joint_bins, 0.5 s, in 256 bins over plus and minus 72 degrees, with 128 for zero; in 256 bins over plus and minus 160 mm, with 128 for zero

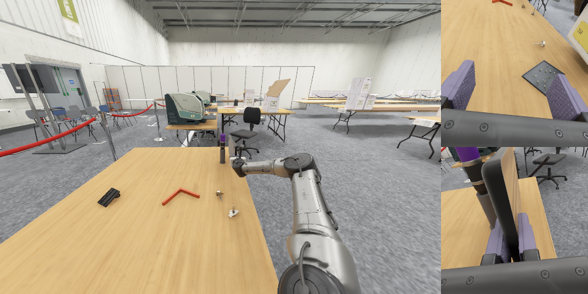R joints 56 109 -87 76 -5 -43 -56, 229 -968 877, 25 -97 -6, -97 -25 0, 13. L joints 7 56 11 115 141 -78 125, 381 319 893, 0 -100 -9, -100 0 7, 94. Torso joints 104. Base. Head -80 22. Camera 176 -91 1292, 16 -92 -37, -99 -17 0

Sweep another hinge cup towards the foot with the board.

127 115 130 100 126 143 130 1 128 128 128 128 128 128 128 255 128 128 128 128 128 128
